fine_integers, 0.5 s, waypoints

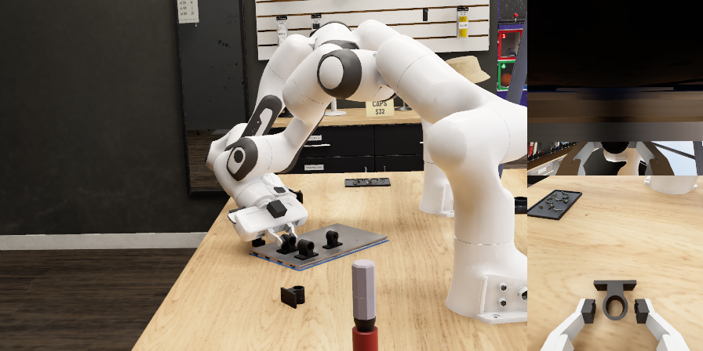R 507 -462 27, -84 -19 -51, -23 97 1, 44. L 475 41 41, -60 56 -57, -69 -73 1, 25. Camera 285 1829 600, 13 -97 -22, -99 -12 -5
50747,-46211,2724,2433,-20964,1287,4386,47514,4114,4117,-23386,9364,12273,2495

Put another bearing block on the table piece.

50651,-46213,2526,2437,-20969,1299,386,47502,4089,4093,-23396,9378,12261,49
